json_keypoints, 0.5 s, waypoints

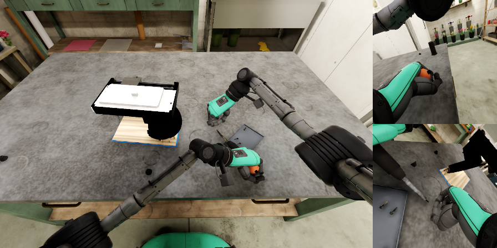R 560 -136 17, 1 -3 -100, -32 95 -3, 0, tips 17 41 106, 20 52 107, 7 44 65, -10 43 57, -22 41 52. L 323 -223 31, -27 -42 -87, -33 89 -32, 0, tips 36 -64 103, 20 -36 70, 5 -35 70, -9 -32 64, -22 -32 59. Base. Camera 136 -1 531, 64 -1 -77, -1 -100 0
{"right": {"points": [559.3, -132.1, 137.0, 563.5, -145.5, 17.4, 557.1, -126.6, 16.7], "thumb": [17.5, 41.4, 106.1], "index": [19.5, 52.2, 107.4], "middle": [6.7, 44.5, 64.8], "ring": [-10.2, 42.6, 57.5], "little": [-21.6, 41.2, 52.1]}, "left": {"points": [355.7, -173.3, 135.3, 319.5, -214.4, 28.1, 326.1, -232.2, 34.5], "thumb": [35.6, -63.6, 102.7], "index": [19.5, -36.4, 70.2], "middle": [5.4, -35.1, 69.5], "ring": [-9.0, -31.8, 63.8], "little": [-21.9, -31.8, 59.5]}, "base": [0.0, 0.0, 0.000]}

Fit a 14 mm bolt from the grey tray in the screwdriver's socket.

{"right": {"points": [558.8, -132.2, 137.4, 563.0, -145.6, 17.8, 556.7, -126.7, 17.1], "thumb": [18.3, 45.1, 104.0], "index": [19.8, 49.6, 106.2], "middle": [6.8, 44.5, 64.7], "ring": [-10.7, 42.1, 57.1], "little": [-21.1, 40.9, 52.6]}, "left": {"points": [353.7, -172.7, 137.2, 317.8, -213.4, 29.7, 324.3, -231.2, 36.1], "thumb": [34.3, -65.0, 102.2], "index": [21.5, -45.4, 55.1], "middle": [6.4, -43.1, 57.5], "ring": [-9.1, -44.3, 54.3], "little": [-21.9, -40.0, 49.5]}, "base": [-0.2, 0.0, 0.000]}
